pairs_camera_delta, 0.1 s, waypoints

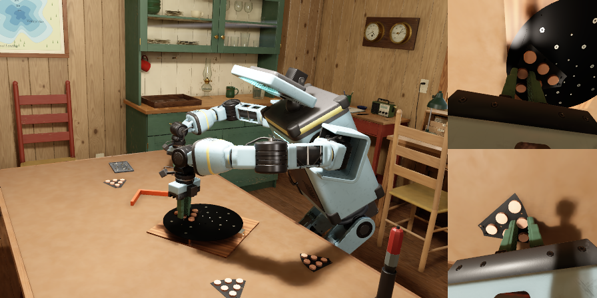R -233 104 2048, -6 96 29, -87 -19 46, 20. L -139 223 1398, -6 96 29, 61 -19 77, 20. Base. Camera 719, 6 -96 -29

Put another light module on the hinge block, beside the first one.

R: position x=+1 y=-10 z=-3 rotation rx=-0.6 ry=-0.7 rz=-0.3 grip=-20 | L: position x=-1 y=+14 z=+4 rotation rx=+0.0 ry=+0.2 rz=+0.0 grip=-20 | base forward=+0 left=+0 turn_left=+0.0
